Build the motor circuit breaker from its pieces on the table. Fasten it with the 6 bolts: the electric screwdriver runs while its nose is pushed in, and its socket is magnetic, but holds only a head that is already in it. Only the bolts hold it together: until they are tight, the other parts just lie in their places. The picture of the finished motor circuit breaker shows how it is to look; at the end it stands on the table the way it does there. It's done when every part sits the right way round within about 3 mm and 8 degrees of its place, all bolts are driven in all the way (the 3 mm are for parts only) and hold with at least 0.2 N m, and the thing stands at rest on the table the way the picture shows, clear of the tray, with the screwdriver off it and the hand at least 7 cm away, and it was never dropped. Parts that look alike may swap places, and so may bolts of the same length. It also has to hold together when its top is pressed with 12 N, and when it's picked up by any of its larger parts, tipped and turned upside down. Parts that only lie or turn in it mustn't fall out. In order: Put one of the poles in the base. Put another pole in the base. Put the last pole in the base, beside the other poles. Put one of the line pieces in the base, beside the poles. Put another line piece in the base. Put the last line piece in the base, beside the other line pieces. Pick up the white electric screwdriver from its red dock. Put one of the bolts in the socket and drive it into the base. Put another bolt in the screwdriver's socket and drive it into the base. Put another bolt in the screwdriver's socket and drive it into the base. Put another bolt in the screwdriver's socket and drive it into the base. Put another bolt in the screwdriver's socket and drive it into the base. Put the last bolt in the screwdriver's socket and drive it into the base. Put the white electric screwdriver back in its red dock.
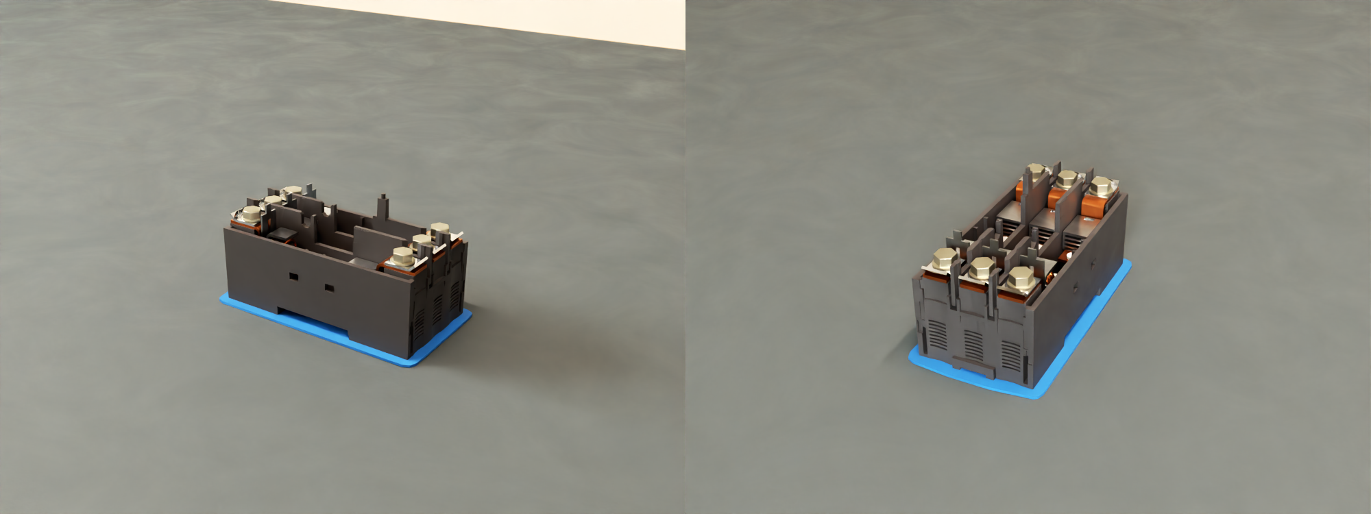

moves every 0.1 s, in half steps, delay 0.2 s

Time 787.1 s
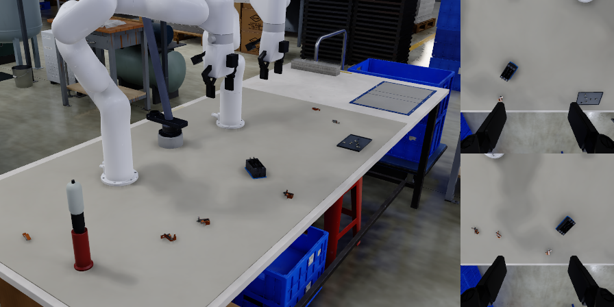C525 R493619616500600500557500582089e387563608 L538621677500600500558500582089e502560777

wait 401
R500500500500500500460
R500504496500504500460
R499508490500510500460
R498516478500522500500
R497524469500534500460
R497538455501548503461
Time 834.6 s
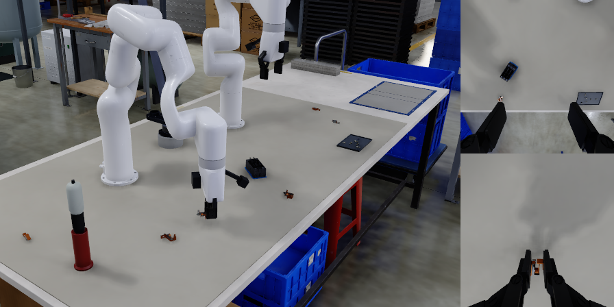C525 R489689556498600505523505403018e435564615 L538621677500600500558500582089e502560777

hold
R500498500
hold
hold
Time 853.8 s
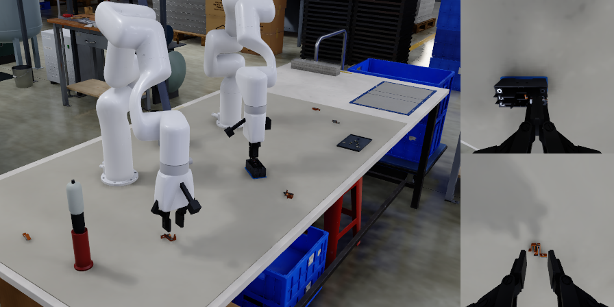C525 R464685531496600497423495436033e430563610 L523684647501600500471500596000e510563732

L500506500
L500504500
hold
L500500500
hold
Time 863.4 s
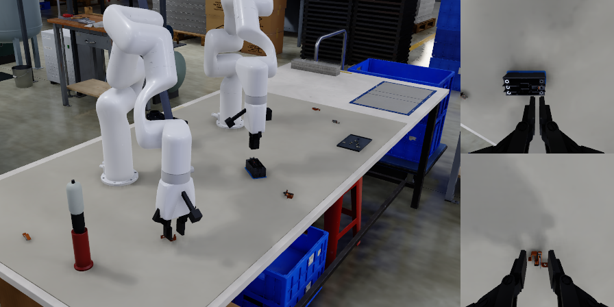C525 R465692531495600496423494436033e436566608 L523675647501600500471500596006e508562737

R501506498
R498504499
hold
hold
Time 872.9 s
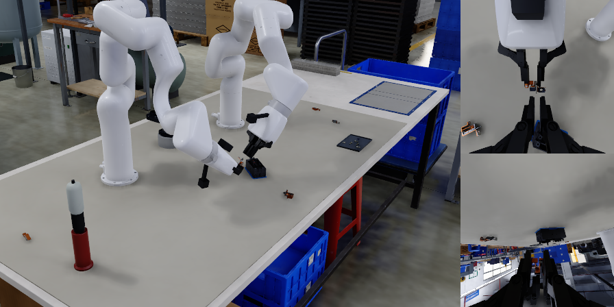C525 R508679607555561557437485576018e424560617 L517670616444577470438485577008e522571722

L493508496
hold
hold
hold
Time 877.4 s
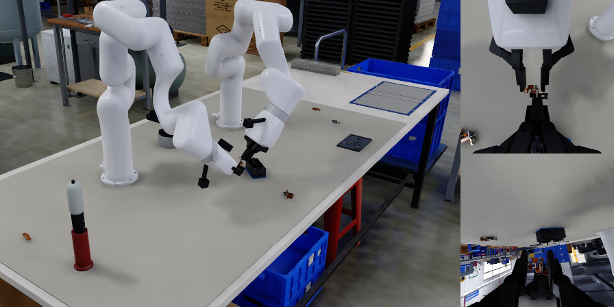C525 R508679607555561557437485576034e424560617 L515673615444577470438485577000e522572720

hold
R497498496
R495494493
R491488488500498500500
R490484485498494499500
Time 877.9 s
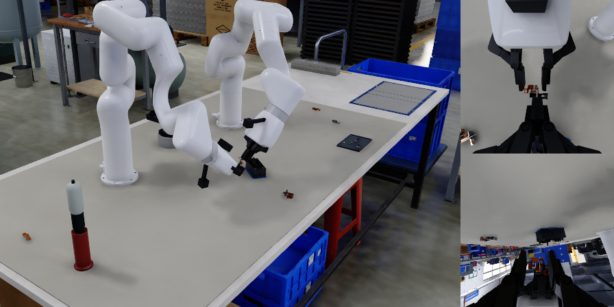C525 R507679606555561557437485576033e424560617 L515673615444577470438485577000e522572720

R494482481492486498500
R504482480487476495500 L501500503501502498500
R519488481481464494500 L504500509501504494500
R534494484474454493500 L507498520502508488500
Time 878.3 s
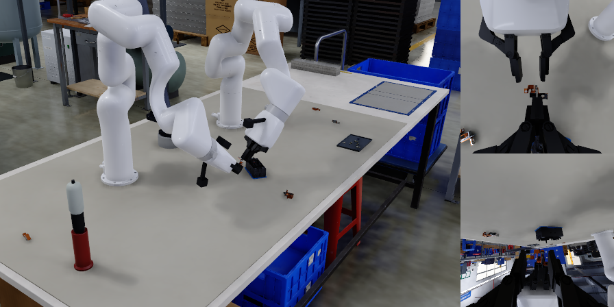C525 R506676603551563559432489572033e421560616 L515673615444578470438485577000e522572720

R550500491471446491500e563516509 L515498535505512478500
R558506493467440489500 L520498552509518471500
R560508494465438488500 L526500566511524463500
R561510492465438488500 L532504579513528455500
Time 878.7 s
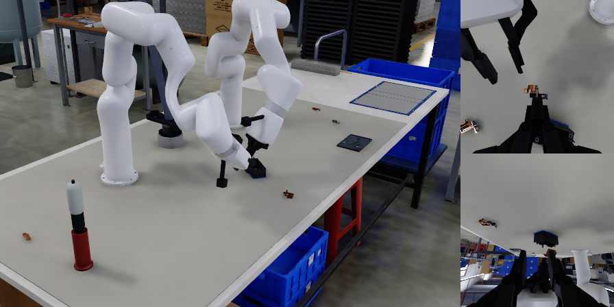C525 R514675600534572561410505544033e430562617 L518673621452585476442490581000e520570722

R558512493465438488500 L535506583513530450500
R559514491465438488500 L537508579514528453500
R561516492465438488500 L530510566513524459500
R561518492463438489500 L525510555511520467500
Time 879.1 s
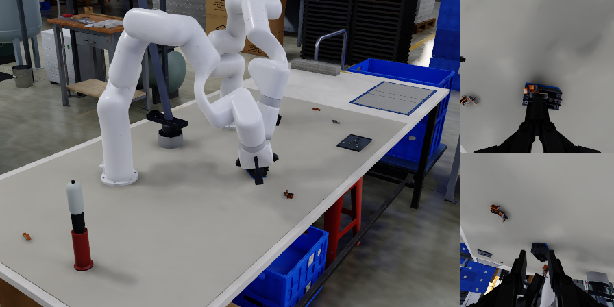C525 R527677598514584552402520495033e444568619 L525674638479597491458499591000e513564731

R561518492464438487500 L515506535507514479500
R561518492465438488500 L509502521503508486500
R558520493465442488500e536530526 L503502511
R558518490467446489500
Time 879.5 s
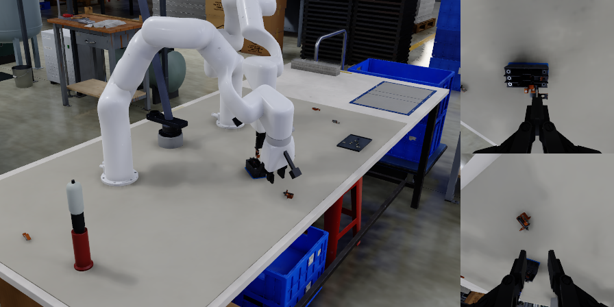C525 R540681596502595531419520445033e454574622 L529675648499600499470501595000e510562737

R548516492473454490500
R536512492480464491500
R526510498485476494500
R515506501490486497500
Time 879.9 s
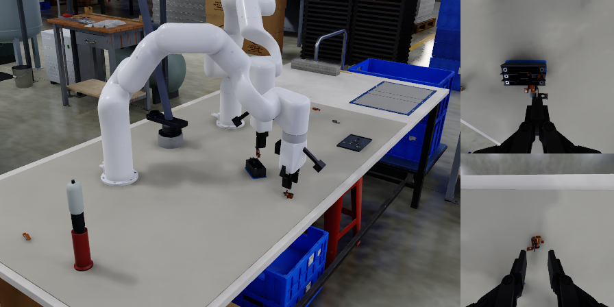C525 R552685594501599511447510416033e461580626 L530676649501600499471501596000e509561738

R506502497
hold
R500502500500500500500
hold
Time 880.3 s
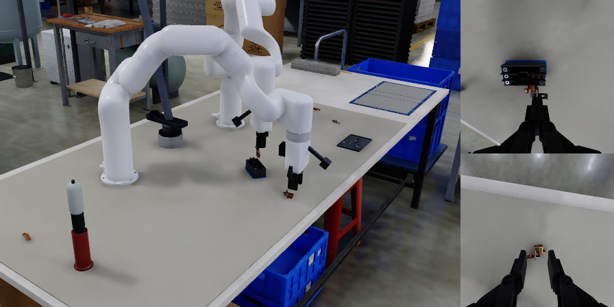C525 R555686594502600505455506411033e462582627 L530676649501600499471501596000e509561738

hold
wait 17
L500502500
L500504500
L500508500
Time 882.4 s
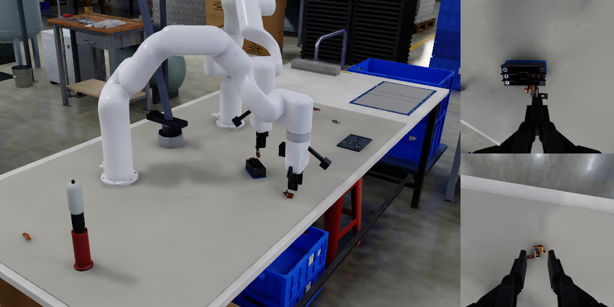C525 R555686594502600505455506411033e462582627 L530676648500600499471501596000e509561738

L500510500
L500510500503500499500
L500510500
L500510500
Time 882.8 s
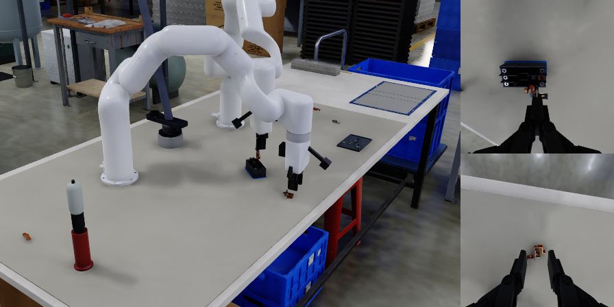C525 R555686594502600505455506411033e462582627 L530677649501600499471501596000e509562737

L502510501
L500508500
L498506499
L497504501
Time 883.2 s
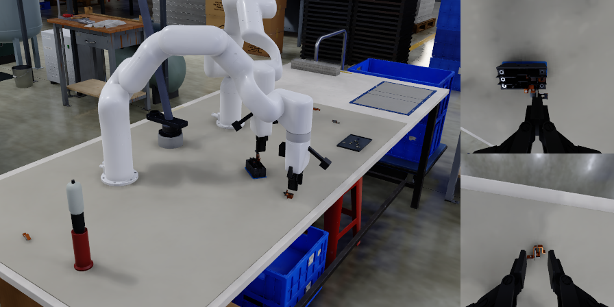C525 R555686594502600505455506411033e462582627 L530679648501600500471500596000e510562735

L497504501
hold
L500506500
L500506500
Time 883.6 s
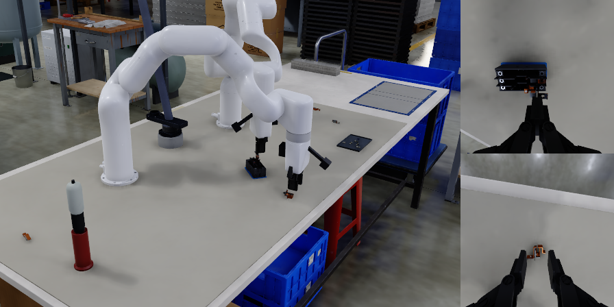C525 R555686594502600505455506411033e462582627 L529680649501600500471500596000e510562735

L502508501
L503506499
L500506500
L500504500
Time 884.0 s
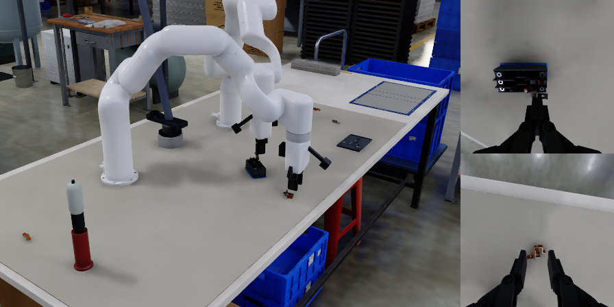C525 R555686594502600505455506411033e462582627 L529682649501600500471500596000e510563734

hold
L500502500
L500500500
hold
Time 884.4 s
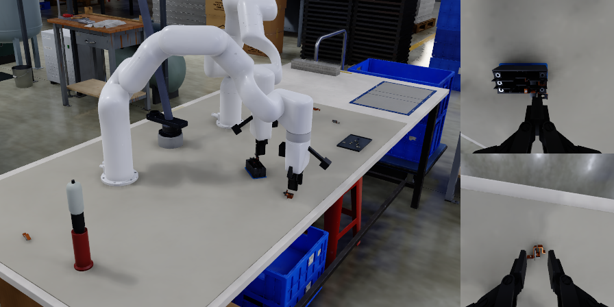C525 R555686594502600505455506411033e462582627 L529682649501600500471500596000e511563734

hold
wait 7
L500502500
L499502502
hold
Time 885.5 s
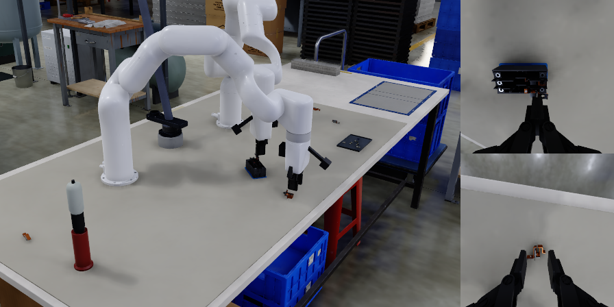C525 R555686594502600505455506411033e462582627 L529682649501600500471500596000e511563734

L497502501
L497502501
hold
hold
